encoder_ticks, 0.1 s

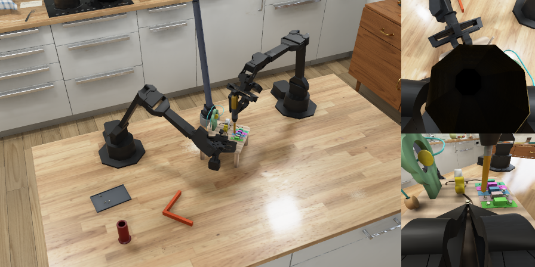R joints 41 32 91 66 83 57, 268 -41 109, -68 61 -40, 66 75 1, 2. L joints 67 8 83 1 60 -4, 251 9 229, 17 -44 -88, -94 -34 -1, 28. Camera 1589 -671 1310, -73 28 -63, 37 93 -1
2518,2409,3080,2801,2992,2698,2,2811,2144,2992,2062,2736,2008,28

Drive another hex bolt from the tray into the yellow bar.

2517,2410,3083,2807,2992,2689,0,2811,2135,3009,2062,2720,2008,23
